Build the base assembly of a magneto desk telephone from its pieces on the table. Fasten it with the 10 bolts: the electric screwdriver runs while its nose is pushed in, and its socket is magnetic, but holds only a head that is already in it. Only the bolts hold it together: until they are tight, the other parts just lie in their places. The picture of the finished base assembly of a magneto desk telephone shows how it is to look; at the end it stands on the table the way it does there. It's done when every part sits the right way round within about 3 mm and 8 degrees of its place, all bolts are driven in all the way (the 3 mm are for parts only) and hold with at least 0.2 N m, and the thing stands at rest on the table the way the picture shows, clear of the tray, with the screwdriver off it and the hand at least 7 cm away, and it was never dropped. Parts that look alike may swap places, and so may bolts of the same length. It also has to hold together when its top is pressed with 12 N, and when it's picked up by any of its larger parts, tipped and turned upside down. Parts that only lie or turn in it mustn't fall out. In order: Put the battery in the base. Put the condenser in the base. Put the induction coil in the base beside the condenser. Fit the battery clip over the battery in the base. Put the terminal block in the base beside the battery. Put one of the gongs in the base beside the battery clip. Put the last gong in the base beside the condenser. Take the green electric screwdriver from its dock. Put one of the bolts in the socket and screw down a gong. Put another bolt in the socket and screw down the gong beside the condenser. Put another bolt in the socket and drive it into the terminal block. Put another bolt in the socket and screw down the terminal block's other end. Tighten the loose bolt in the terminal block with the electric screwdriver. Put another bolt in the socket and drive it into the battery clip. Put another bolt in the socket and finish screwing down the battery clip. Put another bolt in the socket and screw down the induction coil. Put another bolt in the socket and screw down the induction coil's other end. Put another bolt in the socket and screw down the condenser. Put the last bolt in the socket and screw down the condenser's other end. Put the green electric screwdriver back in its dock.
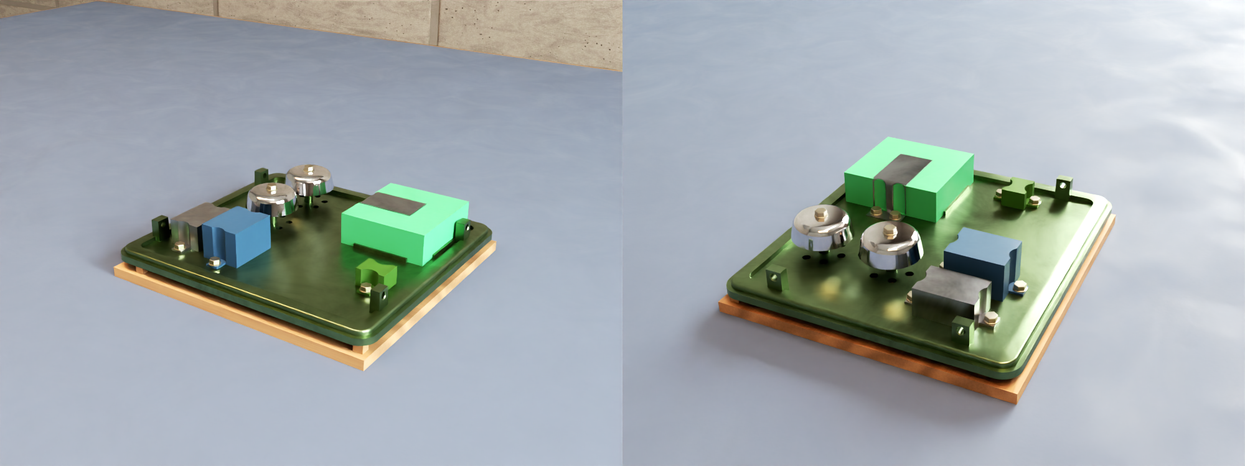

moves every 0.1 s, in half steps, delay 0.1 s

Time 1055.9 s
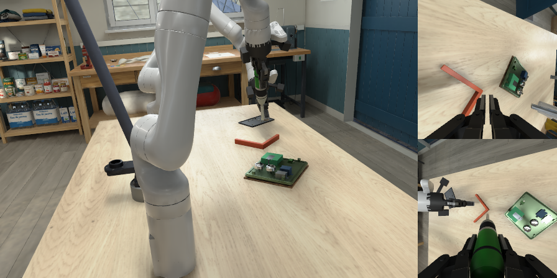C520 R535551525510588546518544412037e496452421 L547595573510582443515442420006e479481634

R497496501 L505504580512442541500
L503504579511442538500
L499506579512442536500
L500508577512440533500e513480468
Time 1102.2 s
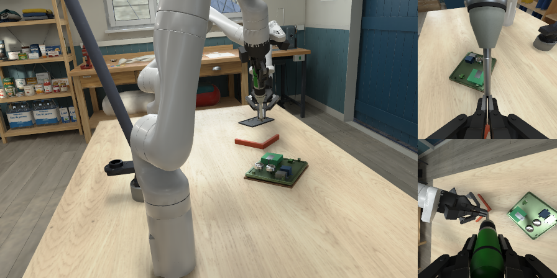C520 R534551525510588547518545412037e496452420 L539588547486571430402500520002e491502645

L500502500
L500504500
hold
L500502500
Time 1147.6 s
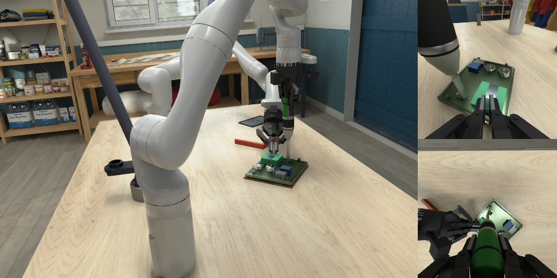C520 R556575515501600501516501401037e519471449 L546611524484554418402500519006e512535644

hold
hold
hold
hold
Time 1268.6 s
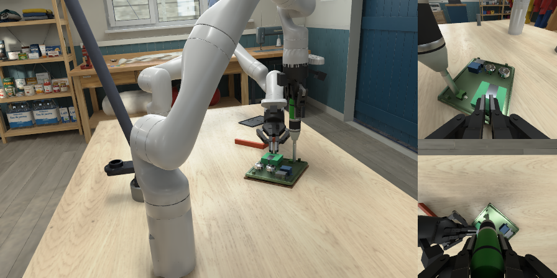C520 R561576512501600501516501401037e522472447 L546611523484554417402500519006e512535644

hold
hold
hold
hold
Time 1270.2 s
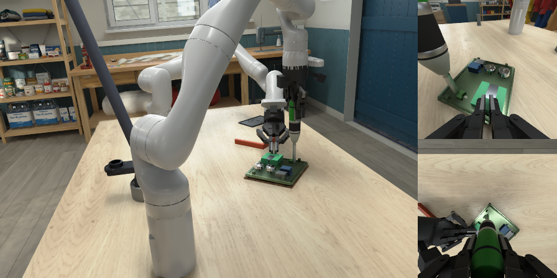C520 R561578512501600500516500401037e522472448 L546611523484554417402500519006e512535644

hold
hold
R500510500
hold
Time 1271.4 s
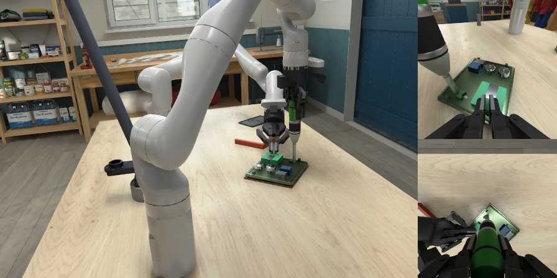C520 R561578512501600501516501401037e522472448 L546611523484554417402500519006e512535644

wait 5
R500506500
R500504500
R500502500
R500500500
hold
hold
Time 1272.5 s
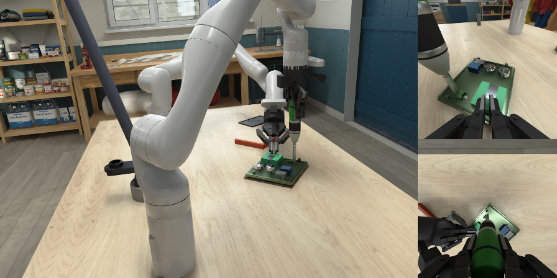C520 R561578512501600501516501401037e522472447 L546611523484554417402500519006e512535644

hold
hold
hold
hold
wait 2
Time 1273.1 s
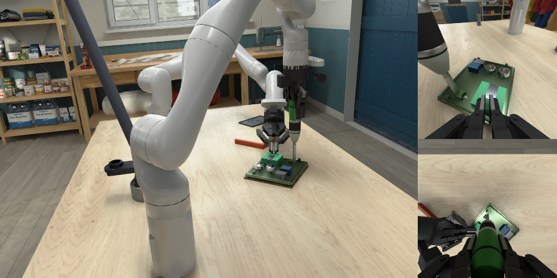C520 R561577512501600501516501401037e522472447 L546611523484554417402500519006e512535644

hold
hold
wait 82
R499502502
R499498502
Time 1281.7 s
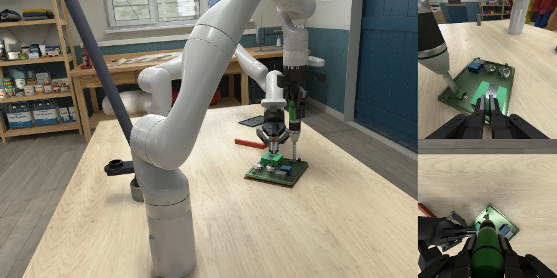C520 R561577512501600501516501401037e522472447 L546611523484554417402500519006e512535644

R499494502
R500488500
R501480498
R500474500 L497504501
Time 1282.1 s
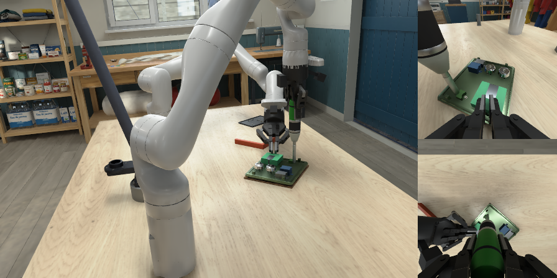C520 R560576512501600501516501401037e521472447 L546611523484554417402500519006e512535644

R502476501 L497496501
R498490499 L497484501
R500490500503500499500 L499468506504498502500
R496480498505500498500 L500456516508496506500
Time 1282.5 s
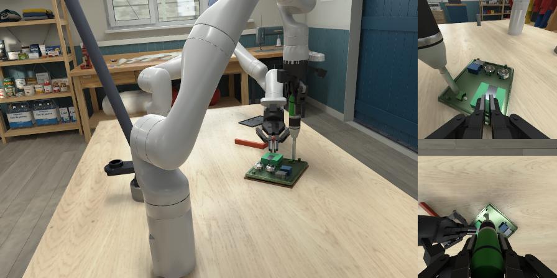C520 R560574512500600501516501401037e521471447 L545609523484555418402500519006e512533644

R489464499511500497500 L500452530513492509500
R474450502517500498500 L501454548516488513500
R460440510523500494500 L501460571520484518500
R450438521528500495500 L502470590525480520500
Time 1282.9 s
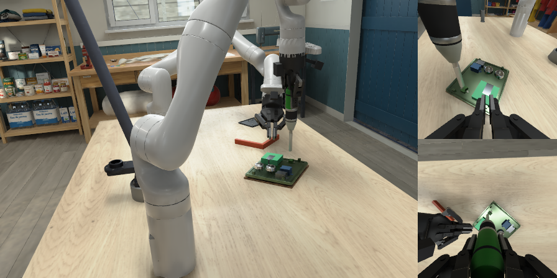C520 R556564513503599513516512402037e515463437 L545598534486563424401489509006e504514643

R440442531531500494500 L501480600527478521500
R436452534532500495500 L500488605528476520500
R435460536532500495500 L500492605526476519500
R442468532528500495500 L500494602526476519500
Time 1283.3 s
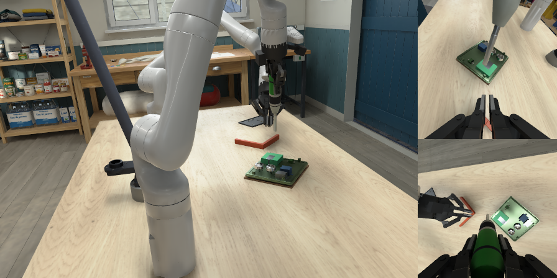C520 R543555520508593535517534407037e502454425 L546595555488575435404475488006e494497640

R454476527522500496500 L498500606527474517500
R467486519515500497500 L500504605528474515500
R483492511 L500508606528472515500
R493496505504498500500 L498508606526472514500
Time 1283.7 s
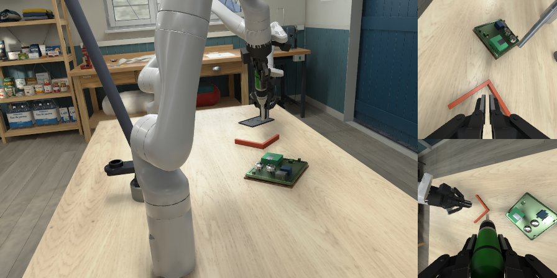C520 R535552524510588546518544412037e497452421 L545595578490585449412468464006e488486635

L498510606526470511500
L500512605527470510500
R498496499500500500500 L500514605527470510500
L500514605527468510500
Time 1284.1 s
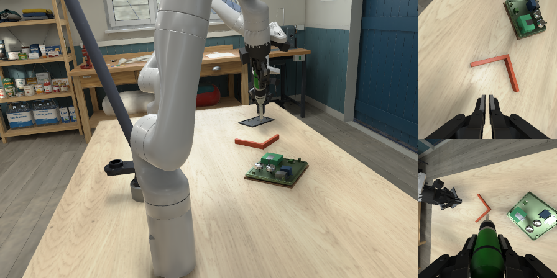C520 R535551524510588547518545412037e497452420 L545597597493592461424470443006e485482632

L500518605526468507500e497488489
R500498500 L501520603525468504500
L501524603526468503500
L502526601526468503500
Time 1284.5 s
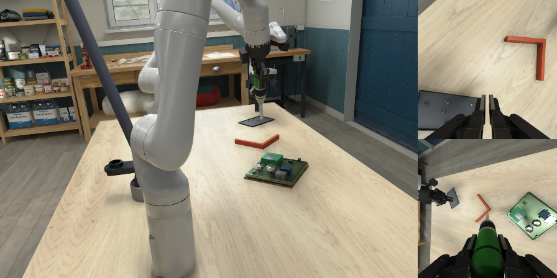C520 R535551524510588546518544412037e497452420 L545602622496598479444481419006e484479629

L503532595524468502500
L499538586523468499500
L498542567522472498500
L499540547517478498500
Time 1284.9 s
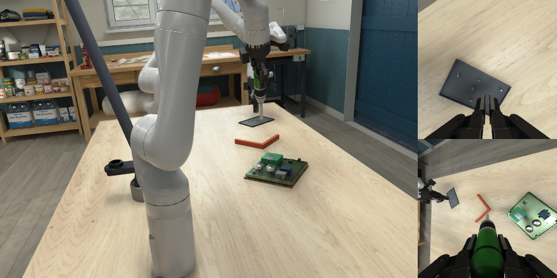C520 R535551524510588546518544412037e497452420 L546609641499600495464495407006e488480628

L500534530512486499500
L500524513507494499500
L503514504
hold
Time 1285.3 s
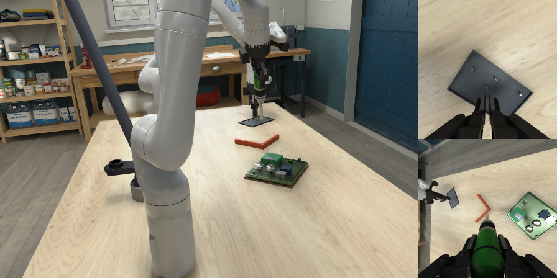C520 R535551524510588546518544412037e497452420 L546614645499600500471500404006e490481628

L501502498
hold
L500500500500498500500
hold
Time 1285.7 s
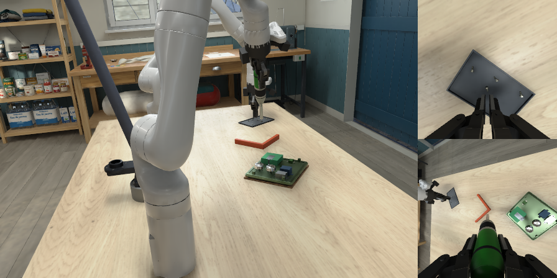C520 R535551524510588546518544412037e497452420 L546615645500600500471500404006e491481628

L500500500500500500500
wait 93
L500504500500502500500
L500510500
L500518500500504500500
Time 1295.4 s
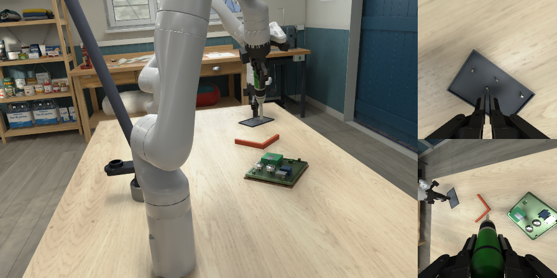C520 R535551524510588546518544412037e497452420 L546615645500600500470500404006e491481628

L500520500
L503516499500502500500
L504510500500502500500
L504504500
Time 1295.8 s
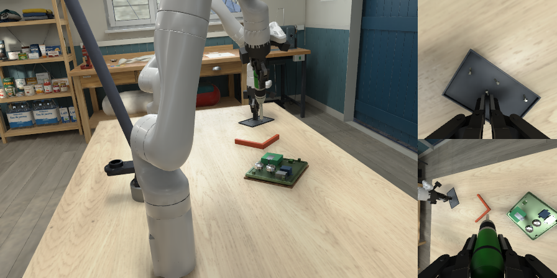C520 R535551524510588546518544412037e497452420 L546619645500600500468500405006e493484629

L504502497
hold
L503502499
hold
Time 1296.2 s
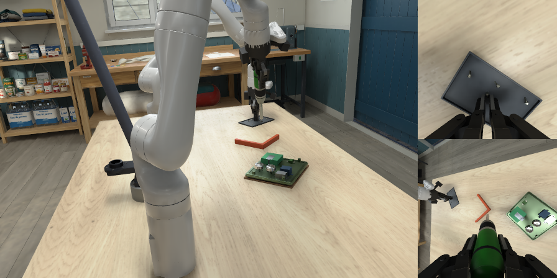C520 R535551524510588546518544412037e497452420 L547619645500600500468500405006e493484629

L499502502500500500495
hold
hold
hold
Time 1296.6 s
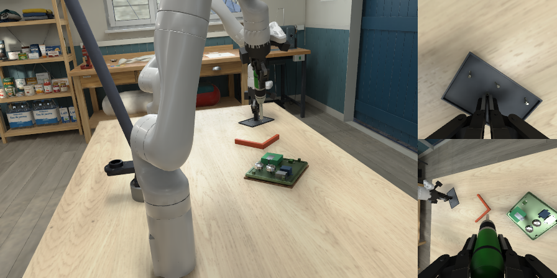C520 R535551524510588546518544412037e497452420 L547619645500600500468500405002e493484629

L500502500
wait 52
R499498502 L500498500
L499492497
L498480495498504499500
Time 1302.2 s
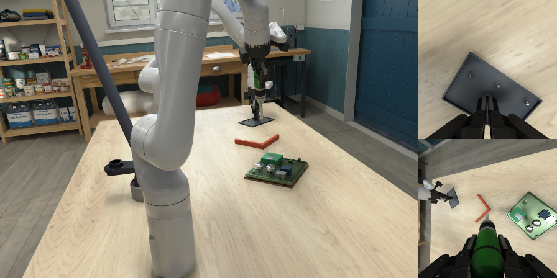C520 R535551524510588546518544412037e497452420 L547619645500600500468500405002e493484629

L500468487496510500500
L499458472490520501500e473490508
R500496500 L499454452486528501500
L498454433481534501500
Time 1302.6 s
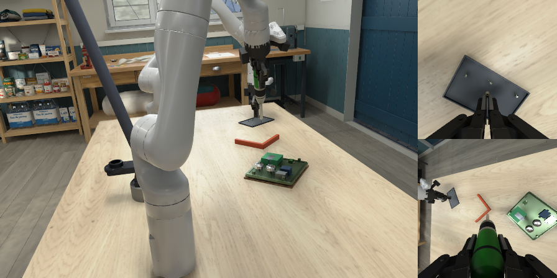C520 R535551525510588546518544412037e497452421 L547614641499600496461496408002e490482629

L496462414477538501500
L495470404476540498500
L495474400474542497500
L493478399473542495500
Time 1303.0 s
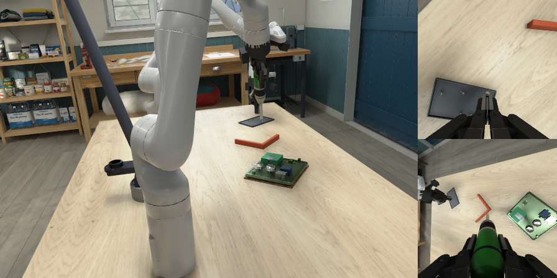C520 R535551525510588546518544412037e497452421 L546605625497598483438485423002e485480630

L493482399474540493500
L491486398472540492500
L492488396473540490500
L495488400474538489500
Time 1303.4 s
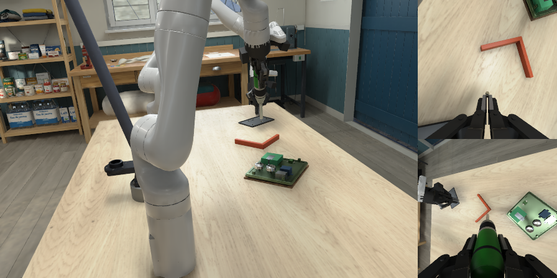C520 R535551525510588546518544412037e497452421 L544601603494594467417477450002e484482633

L493490399473536488500e506536531
L491490398474536486500
L491490395473536483500
L493486394473536483500
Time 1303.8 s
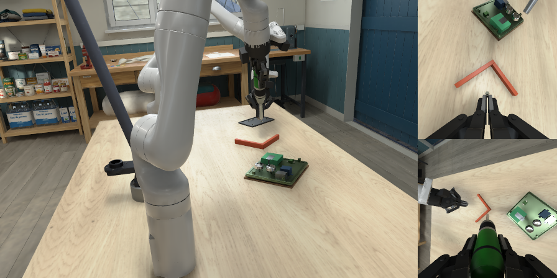C520 R535551525510588546518544412037e497452421 L543598582491587452405478479002e485488638

L493484399474534481500
L490480404474530481500
L490478417475526482500
L491478436481520485500
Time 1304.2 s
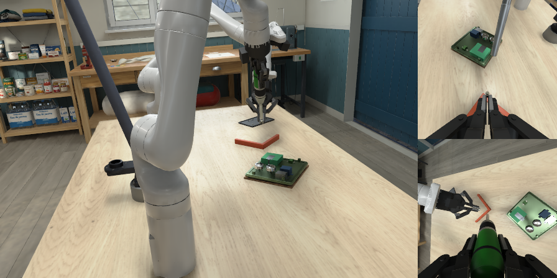C520 R535551525510588546518544412037e497452421 L540594558488577438401492509002e490498643

L494482456487514491500
L496488473492508494500
L500492487
L500494496498500499500
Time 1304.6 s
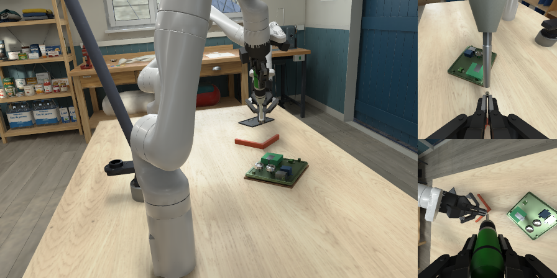C520 R535551525510588546518544412037e497452421 L539591549487573433402499519002e491500644

hold
hold
hold
hold
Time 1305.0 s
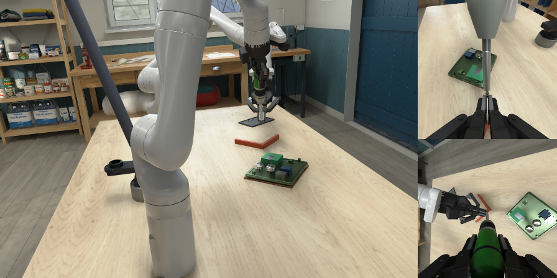C520 R535551525510588546518544412037e497452421 L539591549487572432402500519002e491500644

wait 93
L501498498
L500498496
L500496496
L497496496
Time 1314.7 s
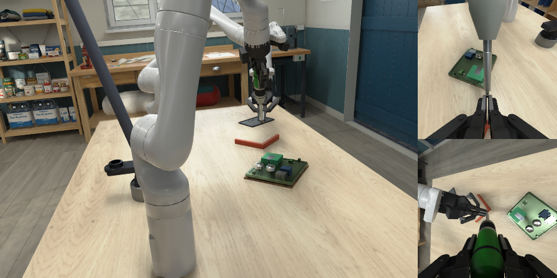C520 R535551525510588546518544412037e497452421 L539590548487572432402500519002e491500644

L499496497
L499496497
L501496498
L501496498
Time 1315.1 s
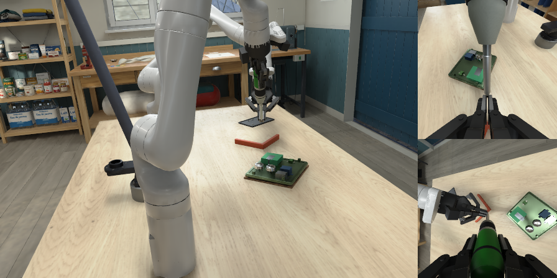C520 R535551525510588547518544412037e497452421 L539589548487572432402500519002e491499643

hold
hold
hold
L500498500
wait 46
L501498498
L499496497
L497492496
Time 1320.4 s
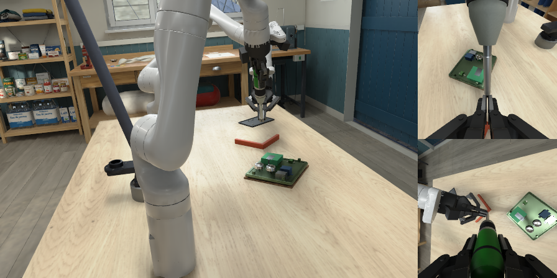C520 R535551525510588547518544412037e497452420 L539589548487572432402500519002e491499643

L497492496500500500500
L500492496
L500492496
hold
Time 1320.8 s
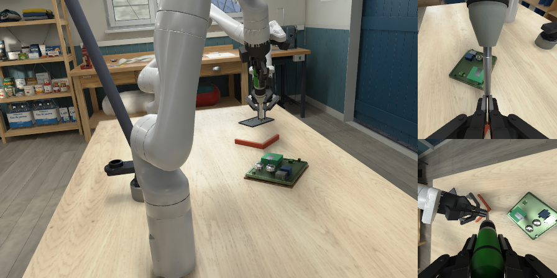C520 R535550524510588547518544412037e496452420 L539588547487573433402500519002e491498643

hold
hold
hold
L499498497
L499500497
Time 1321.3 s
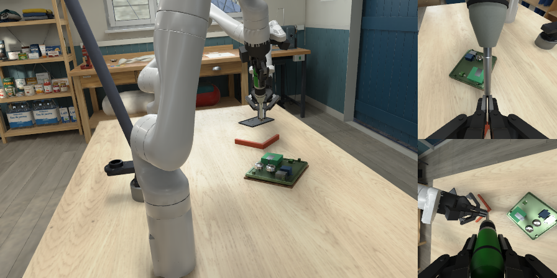C520 R535550524510588547518544412037e496452420 L539588547487573433402500519002e491498643

L499502497
L500500500
hold
hold
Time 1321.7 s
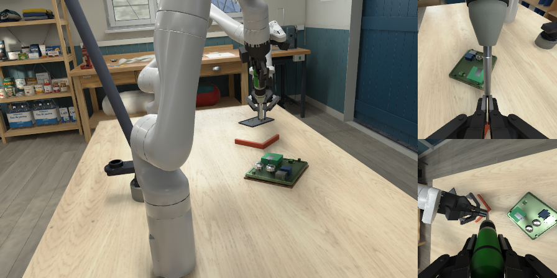C520 R535551524510588546518544412037e497452420 L539589547487573433402500519002e491498643

L499498497
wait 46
L499496497
hold
L500492496
L498490495
hold
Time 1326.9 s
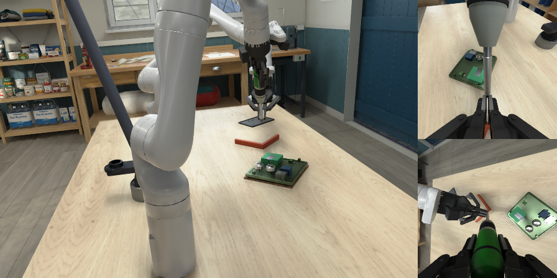C520 R535550524510588546518544412037e496452420 L539588547487573433402500519002e491498642

L498494495
L498494495
hold
L497496496
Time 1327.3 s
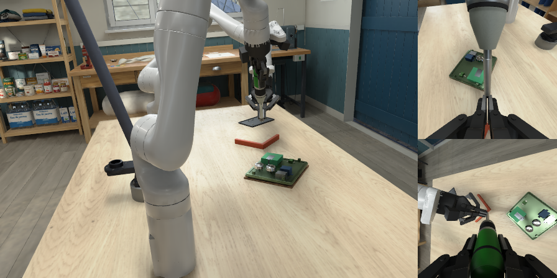C520 R535551524510588546518544412037e497452420 L539588547487573433402500519002e491498642

hold
L498500499
L500502500
L500502500
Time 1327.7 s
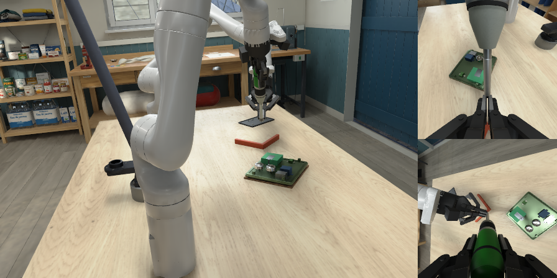C520 R535551524510588546518544412037e497452420 L539588547487573433402500519002e491498642

L500500500
hold
hold
hold
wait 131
